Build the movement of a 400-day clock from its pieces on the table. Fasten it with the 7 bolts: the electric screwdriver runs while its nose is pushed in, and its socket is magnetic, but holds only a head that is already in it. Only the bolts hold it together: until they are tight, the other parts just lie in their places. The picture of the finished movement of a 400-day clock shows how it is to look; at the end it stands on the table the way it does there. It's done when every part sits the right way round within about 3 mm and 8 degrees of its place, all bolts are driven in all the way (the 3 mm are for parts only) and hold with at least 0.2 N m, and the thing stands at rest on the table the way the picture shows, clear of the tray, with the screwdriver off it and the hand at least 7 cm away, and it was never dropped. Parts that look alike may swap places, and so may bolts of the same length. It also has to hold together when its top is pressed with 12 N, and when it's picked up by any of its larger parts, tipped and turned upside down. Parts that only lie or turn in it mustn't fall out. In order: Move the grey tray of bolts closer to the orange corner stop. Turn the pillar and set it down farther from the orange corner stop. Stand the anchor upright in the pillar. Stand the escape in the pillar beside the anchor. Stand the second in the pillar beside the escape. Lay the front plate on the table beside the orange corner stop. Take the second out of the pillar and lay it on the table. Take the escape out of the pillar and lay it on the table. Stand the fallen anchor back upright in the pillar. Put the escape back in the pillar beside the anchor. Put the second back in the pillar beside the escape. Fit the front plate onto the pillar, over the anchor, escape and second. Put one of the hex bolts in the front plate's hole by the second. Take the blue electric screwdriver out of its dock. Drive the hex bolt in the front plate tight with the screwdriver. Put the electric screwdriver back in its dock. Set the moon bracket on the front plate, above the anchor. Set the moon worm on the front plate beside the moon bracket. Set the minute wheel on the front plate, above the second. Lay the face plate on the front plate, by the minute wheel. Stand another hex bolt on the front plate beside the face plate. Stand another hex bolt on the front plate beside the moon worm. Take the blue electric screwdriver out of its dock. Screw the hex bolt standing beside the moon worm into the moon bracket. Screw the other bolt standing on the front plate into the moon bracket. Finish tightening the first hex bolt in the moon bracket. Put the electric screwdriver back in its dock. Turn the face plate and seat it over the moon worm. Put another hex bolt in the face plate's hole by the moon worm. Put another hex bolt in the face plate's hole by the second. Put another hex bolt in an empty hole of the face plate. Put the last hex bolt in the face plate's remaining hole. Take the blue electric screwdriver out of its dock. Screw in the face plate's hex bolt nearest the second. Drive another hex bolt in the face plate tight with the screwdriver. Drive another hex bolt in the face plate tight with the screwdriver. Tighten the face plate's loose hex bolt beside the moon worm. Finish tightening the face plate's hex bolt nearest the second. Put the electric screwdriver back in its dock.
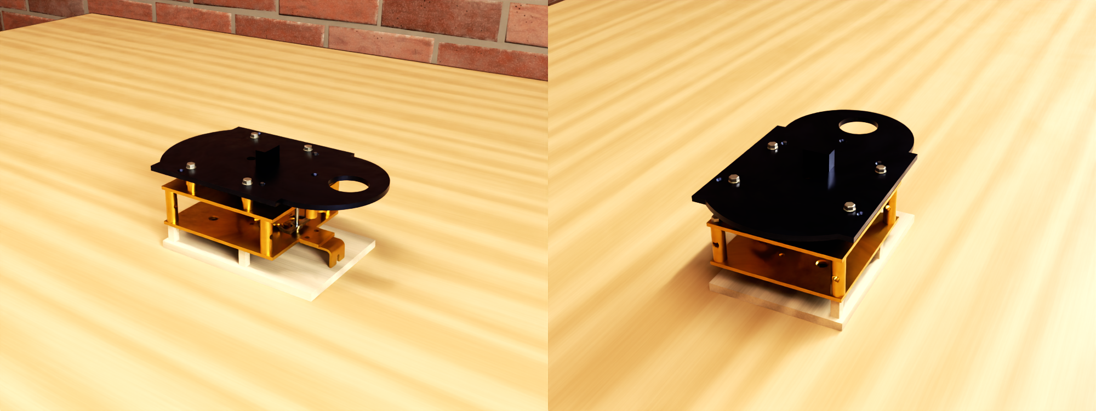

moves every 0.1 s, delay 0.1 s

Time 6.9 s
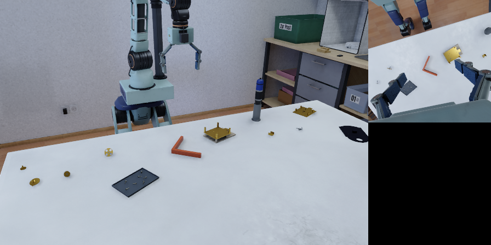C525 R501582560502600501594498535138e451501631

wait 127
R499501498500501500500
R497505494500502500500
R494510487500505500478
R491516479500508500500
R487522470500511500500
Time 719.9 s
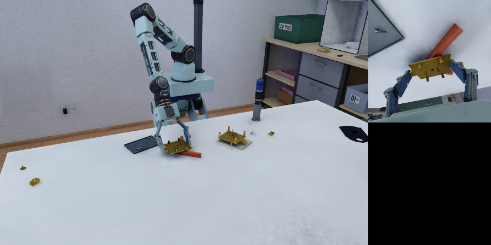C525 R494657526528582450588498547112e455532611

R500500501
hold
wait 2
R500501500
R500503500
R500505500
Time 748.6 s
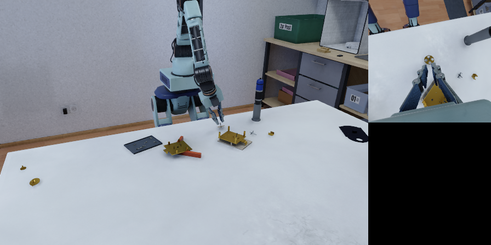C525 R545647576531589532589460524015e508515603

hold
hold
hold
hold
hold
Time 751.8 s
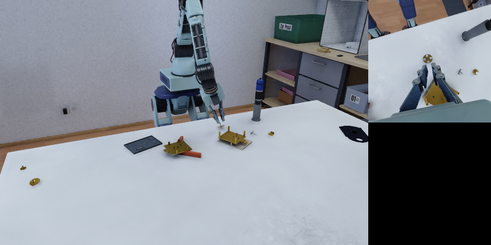C525 R546644574529591530593466513015e511513605

R510481485502529515500
R510483483501532516500
R511486482500533516500
R511490483499532514500
R510494483498532513500
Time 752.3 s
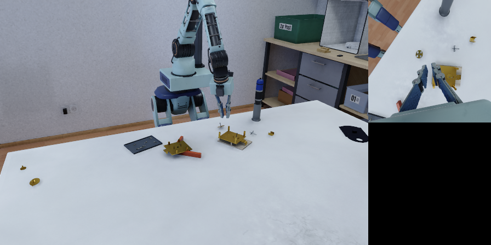C525 R552635565516597520591493460015e524509614

R510496483497534513500
R510499484496534513500
R511501483495534512500
R511504483494533511500
R510508483493533510500
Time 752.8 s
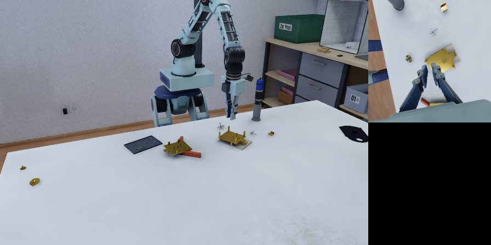C525 R557633556503600509555506417015e538513617

R510511483492533509500
R509513485491530508500
R508513487492525506500
R506511491494518504500
R503508494496512502500
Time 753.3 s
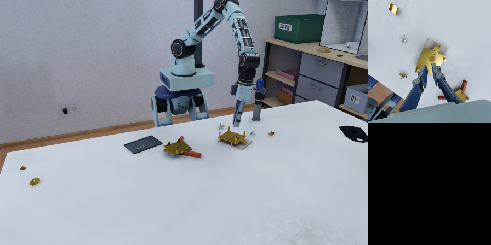C525 R563639546487599498495498400015e553522619

R501504497497506501500
hold
R500500500
hold
hold
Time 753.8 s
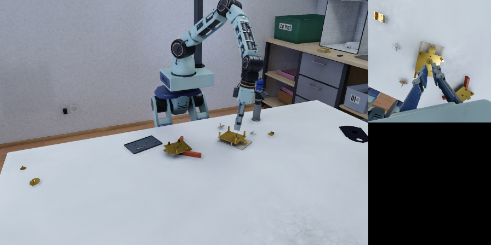C525 R564641545485599496484493402015e557525619

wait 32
R500502500
R499505500
R498510500
R497513500
R498513500
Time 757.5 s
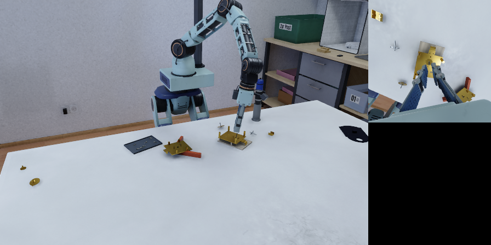C525 R563643544485599496484493402015e557526618

R498511500
R499508500
R499505500
hold
R500501500
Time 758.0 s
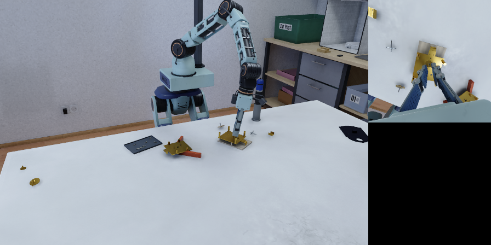C525 R562649544485599496484493402015e558528616

hold
hold
hold
R500500500500500500485
hold
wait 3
